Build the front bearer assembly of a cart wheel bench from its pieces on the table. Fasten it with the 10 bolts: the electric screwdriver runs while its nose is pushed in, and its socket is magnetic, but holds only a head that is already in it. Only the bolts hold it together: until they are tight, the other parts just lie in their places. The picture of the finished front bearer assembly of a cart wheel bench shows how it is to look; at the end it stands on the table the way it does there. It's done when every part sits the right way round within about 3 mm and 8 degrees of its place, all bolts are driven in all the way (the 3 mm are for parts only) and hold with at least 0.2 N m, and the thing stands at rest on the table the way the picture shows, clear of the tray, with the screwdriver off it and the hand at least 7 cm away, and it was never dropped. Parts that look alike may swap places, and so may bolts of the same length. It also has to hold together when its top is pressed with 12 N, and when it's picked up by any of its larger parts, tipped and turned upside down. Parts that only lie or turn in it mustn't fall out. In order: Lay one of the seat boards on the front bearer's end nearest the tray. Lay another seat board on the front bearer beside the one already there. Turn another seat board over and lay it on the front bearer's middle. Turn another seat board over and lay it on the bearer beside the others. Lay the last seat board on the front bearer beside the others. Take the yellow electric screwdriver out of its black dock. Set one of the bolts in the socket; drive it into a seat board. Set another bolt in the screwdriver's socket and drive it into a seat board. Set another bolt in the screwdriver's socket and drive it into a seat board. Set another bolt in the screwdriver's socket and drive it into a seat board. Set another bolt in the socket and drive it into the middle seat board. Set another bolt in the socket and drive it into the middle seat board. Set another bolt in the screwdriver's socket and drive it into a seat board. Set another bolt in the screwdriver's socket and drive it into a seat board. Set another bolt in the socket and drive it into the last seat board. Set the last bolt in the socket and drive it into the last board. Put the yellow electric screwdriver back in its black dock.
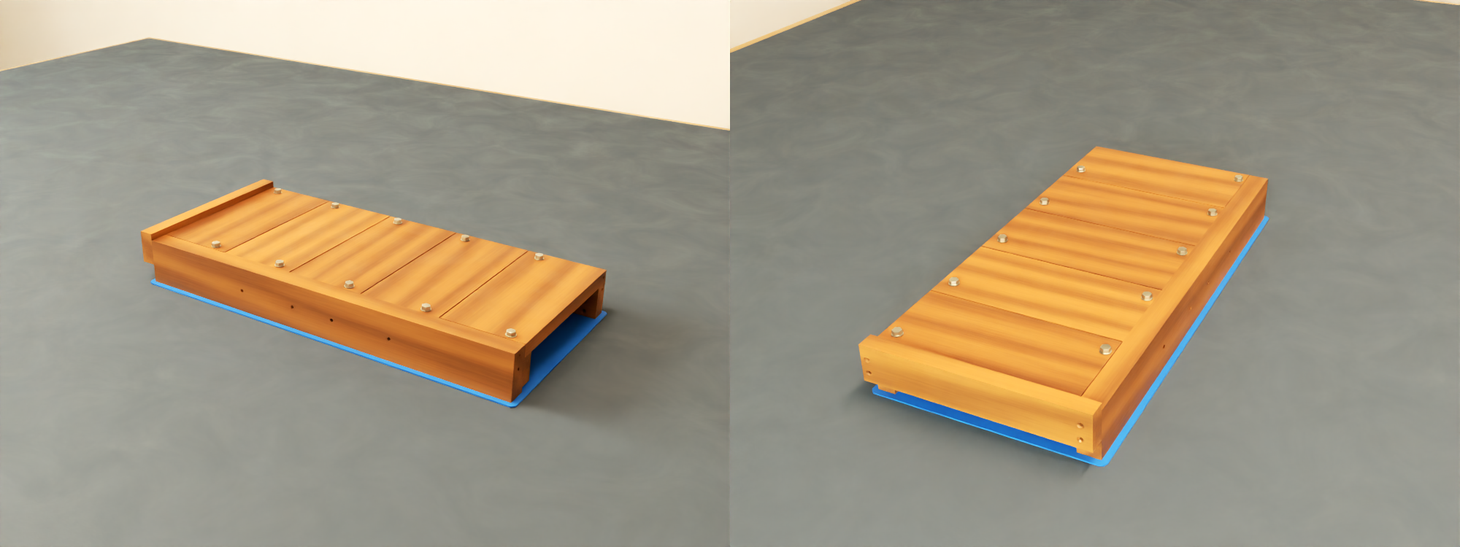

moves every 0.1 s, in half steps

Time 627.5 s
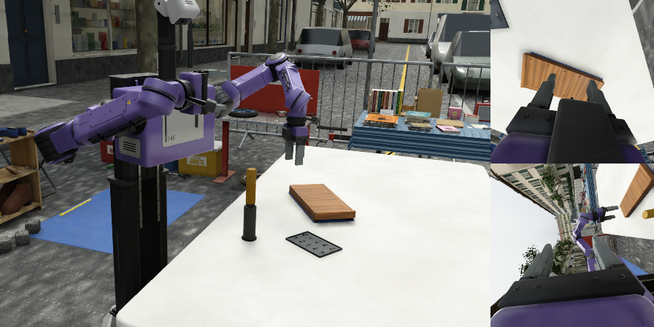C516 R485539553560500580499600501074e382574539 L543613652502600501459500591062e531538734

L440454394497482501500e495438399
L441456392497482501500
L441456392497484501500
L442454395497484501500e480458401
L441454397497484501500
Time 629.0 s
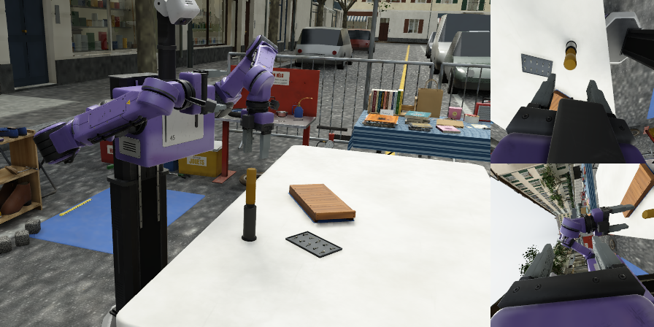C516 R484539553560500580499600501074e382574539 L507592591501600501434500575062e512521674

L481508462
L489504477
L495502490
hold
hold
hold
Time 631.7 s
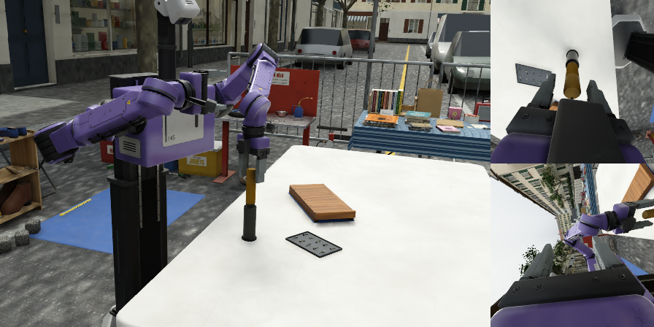C516 R484539553560500580499600501074e382574539 L506611587501600500434501575062e513527667

L502554501
L500538500
L500526500
L500516500
hold
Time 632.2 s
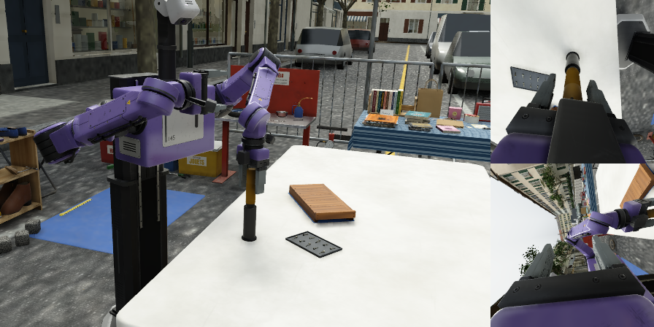C516 R484539553560500580499600501074e382574539 L506618587501600500434501575062e514531664

hold
hold
L500500500500500500460
L500498500500500500460
L500498500500500500460
L499500502500500500467
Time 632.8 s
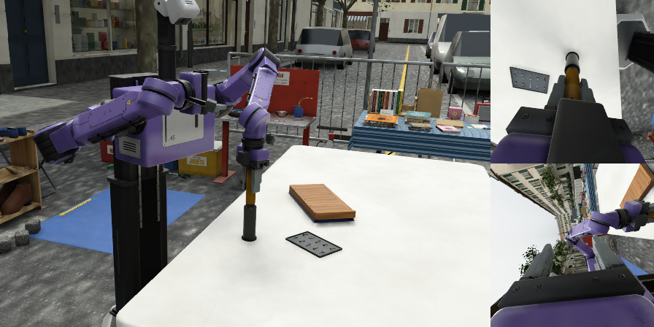C516 R484539553560500580499600501074e382574539 L506618587501600500434501575029e514531664

hold
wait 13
L500496500
L500492500
L500480500
L500466500
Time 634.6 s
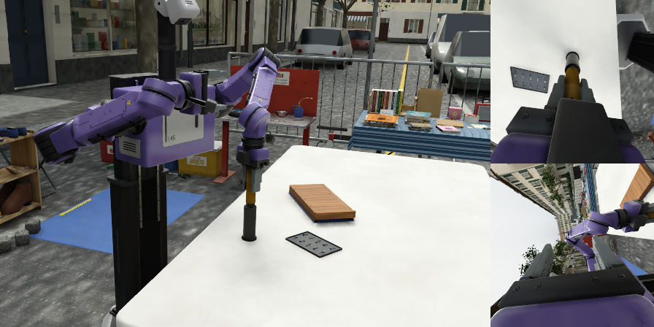C516 R485539553560500580499600501074e382574539 L506617587501600500434501575029e514530665

R499498502 L500446500
L500426500
L500410500
L500400500
L500398500e488474517
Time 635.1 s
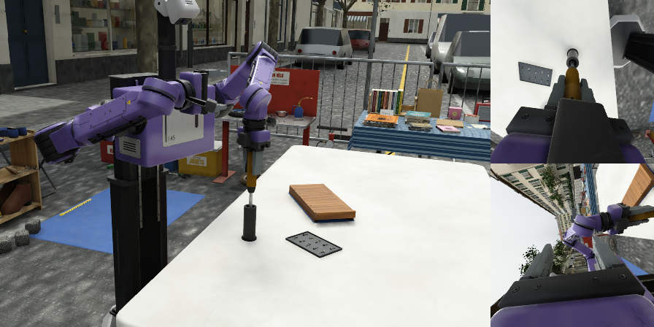C516 R485539553560500580499600501074e382574539 L506602587501600500434501575029e512525668

L498398499
L500400500
L500406500
L500422500
L497442501
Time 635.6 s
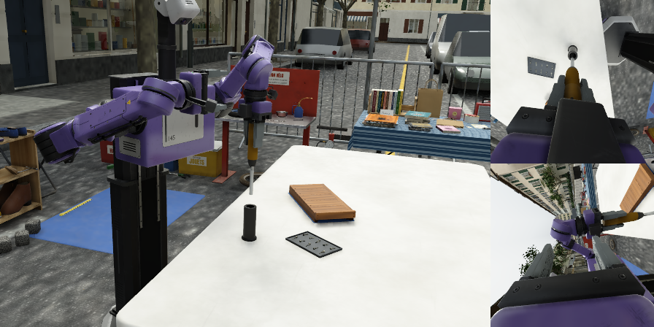C516 R485539553560500580499600501074e382574539 L506582587501600500434501575029e508520671

L497464501
L499482502
hold
hold
hold
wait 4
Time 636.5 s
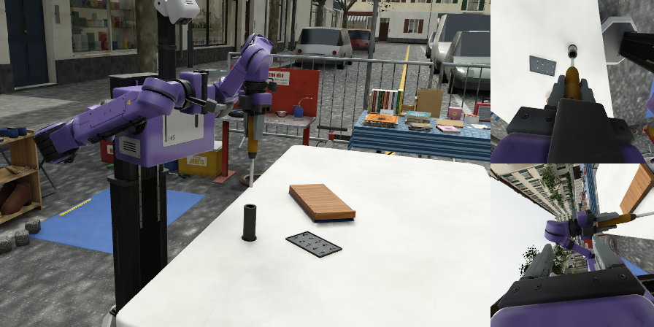C516 R485539553560500580499600501074e382574539 L506577587501600500434501575029e507519671

hold
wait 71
R503500503 L501498503 B500500506
R514500509500496500500 L509498511500496500500 B500500519
R534500519500492500500 L523498526500492500500 B500500535
R552500534498488499500 L537498542500488500500 B500500550
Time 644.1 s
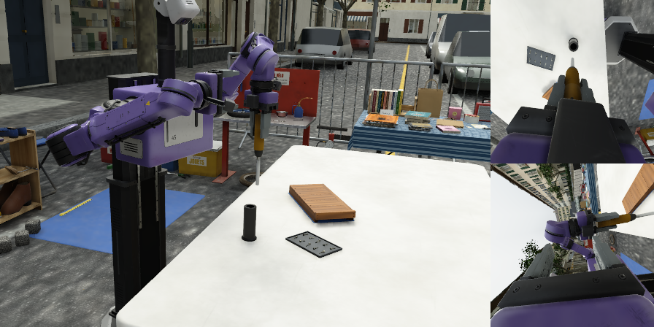C516 R495539559552500585499600501074e391575537 L513577596502600500427501568029e508518677

R562498543498486499500 L542498552500486500500 B500500561
R556498546500486500500 L538498552500486500500e520492547 B500500568
R541498541500488500500 L525498546500488500500 B500500572
R524498529500492500500 L513496532500490500500 B500500572
R511500518 L505496518 B500500568
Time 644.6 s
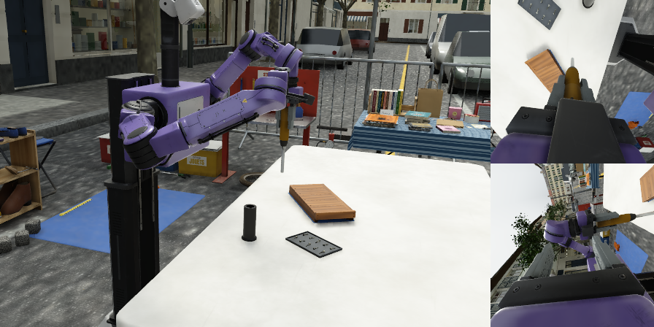C516 R529539592520500598498600500074e438575536 L533577632501600501408501539029e505517708

R499500502 L497498501500498500500 B500500561
R488498486500504500500 L492498485500504500500 B500500551
R479498468500508500500 L489498469500508500500 B500500538
R471498453500512500500 L486498453500512500500 B500500522
R463500439500514500500 L484498440500514500500
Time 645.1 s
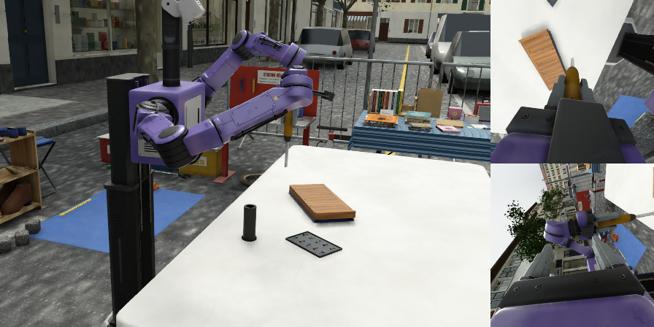C516 R536539603510501600498600500074e457575539 L536577644501600501404501529029e497517719

R460500436500514500500 L483498437501516498500
R465500446500512500500 L484498446501512498500
R477500467500508500500 L488498467500508500500
R490500486 L494498485
hold
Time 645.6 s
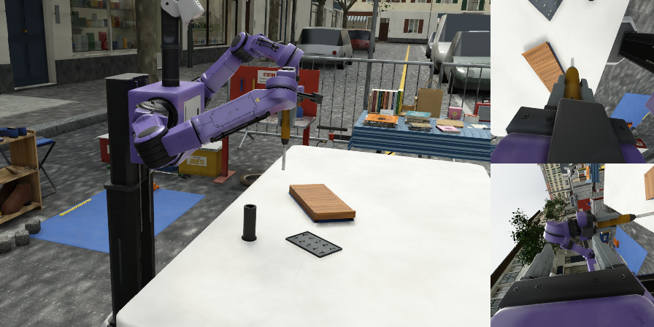C516 R531539594517500598498600500074e445574535 L534577635501600501407501536029e497519710

hold
hold
hold
hold
hold
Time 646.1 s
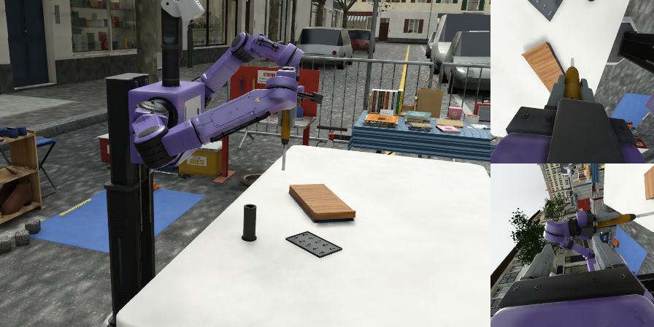C516 R531539594517500599498600500074e445574535 L534578635501600501407501536029e497519710

hold
hold
hold
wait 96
R500500500500500500484
R503508499498500506500
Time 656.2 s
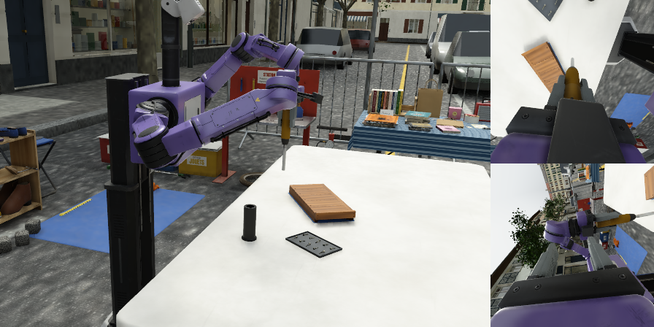C516 R531539594517500599498600500058e445574535 L534578635501600501407501536029e497519710

R508520496496502513485
R518542495489506528500
R528568490481510544484
R538590487476514560500
R545608483473518569486
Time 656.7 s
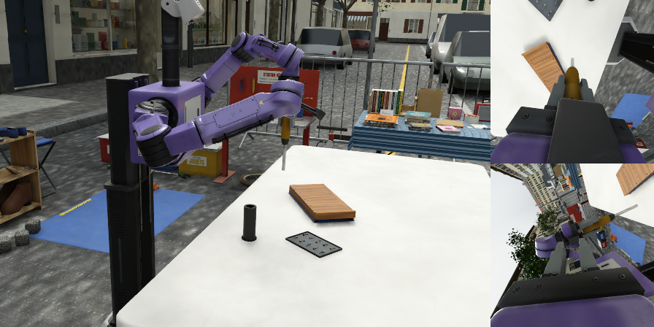C516 R536552592521516596470595490015e446573536 L534578635501600501407501536029e497519710

R548618482471524575500
R549622480471530577497
R546626481471536577500
R546626481472540573500
R544624481471544570500
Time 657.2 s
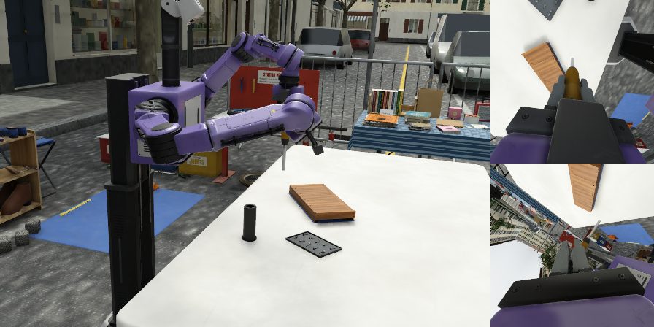C516 R546578588524548584422561488010e451572537 L534578635501600501407501536029e497519710

R545622479471548568500e532502513
R545618479471554564500
R545620477472558560500
R545618477471562556500
R546618475472564554500
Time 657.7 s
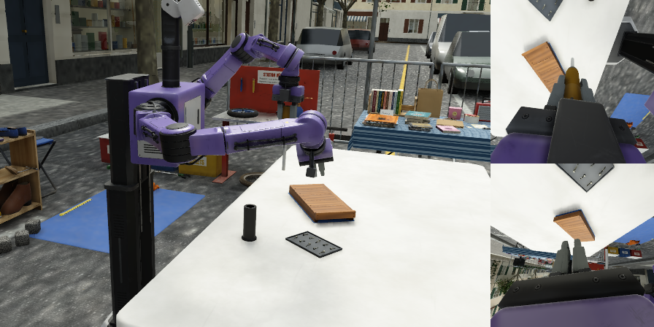C516 R556604583525575561403519517010e459572540 L534578635501600501407501536029e497520710

R546620475471568549500
R547620473470570545500
R548620476470574539500
R547618478470574534500e558520540
R544612481472570529500 Le502496501
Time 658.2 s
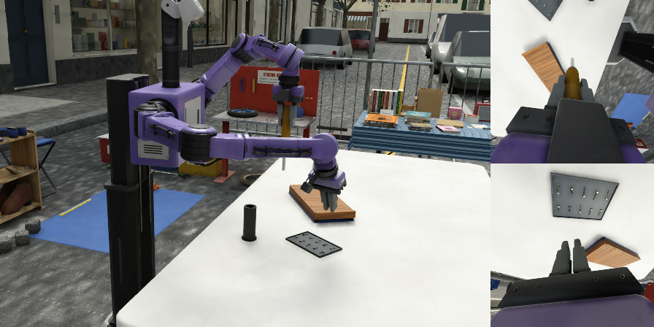C516 R566630578523593530422499563010e470574547 L534578635501600501407501536029e497520710

R537604483476560522500e551528544
R526590485483546513500
R514582490489530509500
R509560492492516504500
R503542497
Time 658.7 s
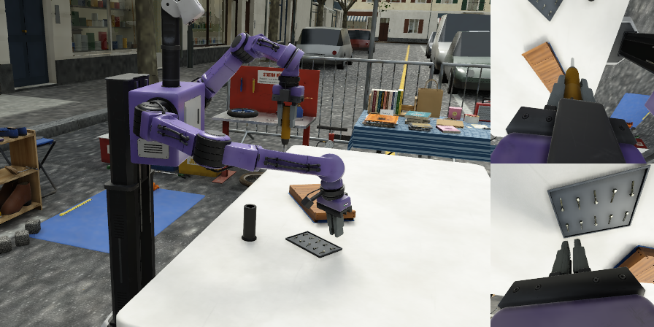C516 R571647575520597514442501581010e478579555 L534578635501600501407501536029e497519710

R501524498
R499512502
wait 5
R500500500
hold
hold
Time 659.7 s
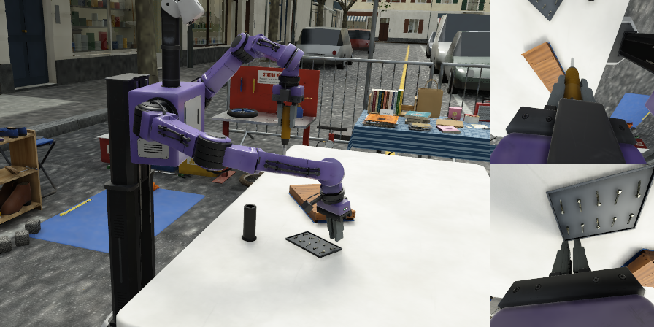C516 R571649575520597513442501581010e479581555 L534578635501600501407501536029e497519710

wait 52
R498504499
R496510499
R495518496
R495522496
R497524497
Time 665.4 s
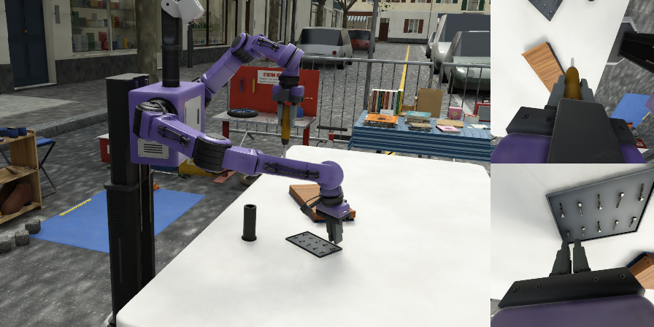C516 R570652574520597513442501581010e479582555 L534578635501600501407501536029e497519710

R497522497
R498518499
R498512499
hold
hold
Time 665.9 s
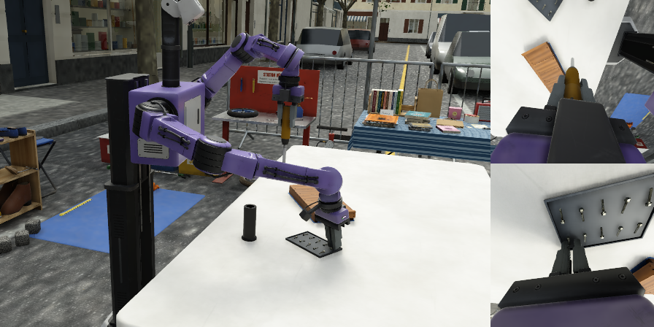C516 R570656574520597513442501581010e479583555 L534578635501600501407501536029e497519710

R500500500500500500497
hold
R500500500
R498500499
hold
R497500497
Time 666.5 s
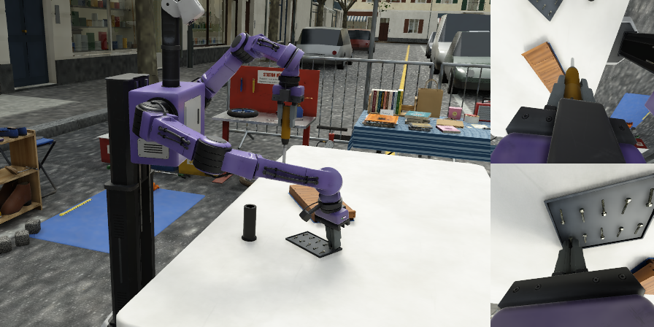C516 R570656574520597513442501581005e479583555 L534578635501600501407501536029e497519710

R497500497
R496500494497500503500
R493500496496502507500
R495502496491504514500
R496504499487506521500
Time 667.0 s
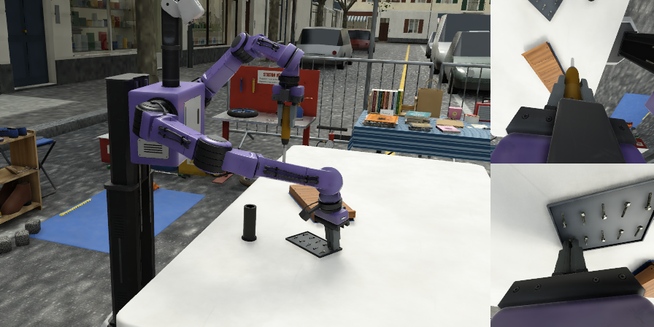C516 R569656573517598511443501582005e479583556 L534578635501600501407501536029e497519710

R500504500484506522500
R502504501485506520500
R502502501489506513500
hold
R501500498497502503500
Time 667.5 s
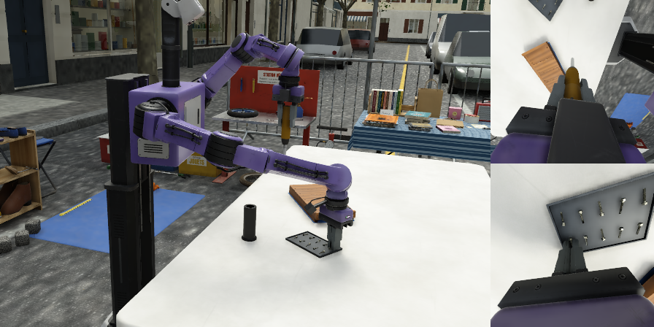C516 R569657573504600501446501584005e486582564 L534578635501600501407501536029e497519710

hold
hold
R500500500500500500495
hold
hold
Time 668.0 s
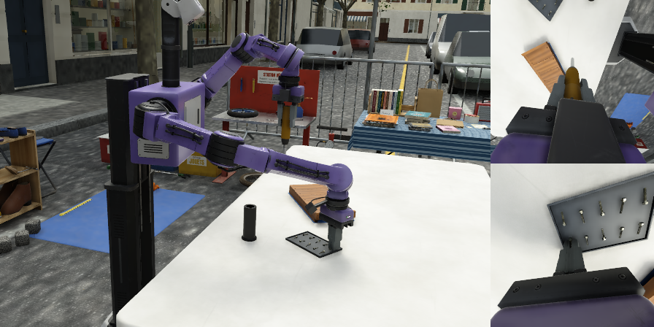C516 R569657573504600501446501584002e487582565 L534578635501600501407501536029e497519710

hold
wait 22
R497498501 L499498502
R497492501 L501498511
R500482500 L504498527
R500466500500498500500 L508498553
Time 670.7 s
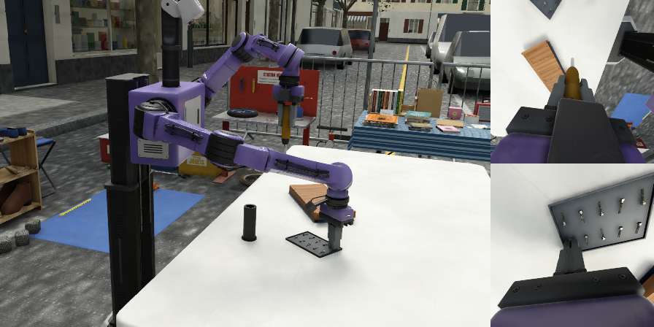C516 R569655573504600501446501584002e486581564 L534578637501600501407501536029e497519712

R501452503500494500500 L510498577
R498446508498478499500 L514496599
R494452513498458499500 L519496609
R487466519498430499500 L519496609
R484480524498406499500 L516498598
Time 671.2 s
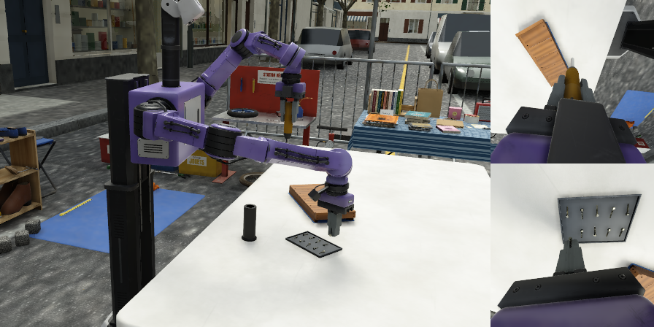C516 R568646575504600501425502566002e485576562 L538577658501600500407501536029e496516729

R482488528497388497500 L513498576e498502565
R482494530497380497500 L508498551
R482494528497378497500 L505498529
R482496530496376499500
R482496528496376499500
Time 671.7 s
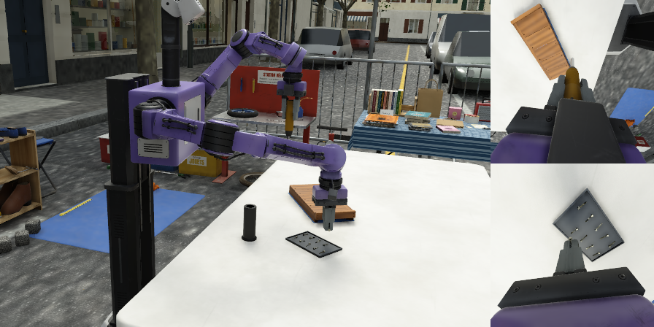C516 R564645581504600502402504483002e484572560 L539577667501600501407501536029e496517738

R481496527496376499500
R480496529496376499500
R480496529496376499500
R482496530499376497500
R482496530499376497500
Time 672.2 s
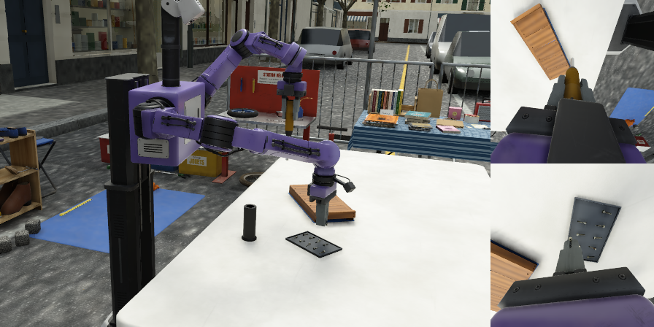C516 R560644587502600502455503411002e483569559 L539577667501600501407501536029e496517738

R481496532497376497500
R481496532497376497500
R481496532496376499500
R480496529496374499500
R482496530496374499500e498494499
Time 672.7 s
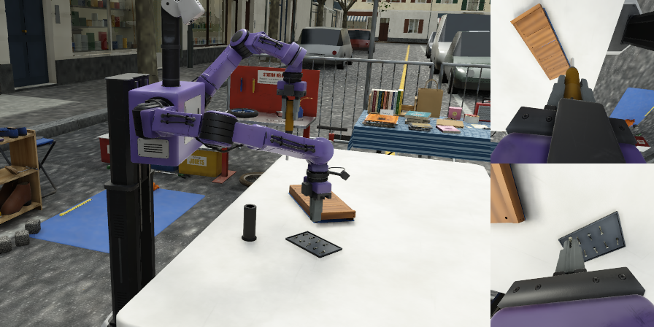C516 R556643594502600501544500410002e482566558 L539577667501600501407501536029e496517738

R482498530497376497500
R481496532497376497500
R481496532499376497500
R481496534503384497500
R479496537511396497500
